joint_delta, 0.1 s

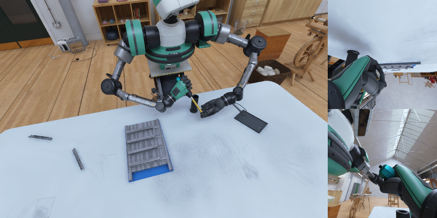R joints 31 41 -57 109 -17 60 93, 269 50 181, -54 83 -14, 24 31 92, 0, tips 37 65 102, 20 36 70, 5 34 70, -9 30 67, -21 28 66. L joints 68 63 -89 106 -31 37 -65, 464 59 93, 36 -92 18, 39 32 86, 0, tips 17 -40 106, 19 -53 108, 7 -45 65, -10 -43 58, -22 -41 53. Torso joints 210. Base. Camera 956 -221 694, -70 12 -71, 21 98 -5

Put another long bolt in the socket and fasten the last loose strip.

R502502500502497498501500t498506496i502509485m500511487r499511486l499511481 L503509496513497494512500t501494497i501505498m500499499r500500500l500499499 B500500500
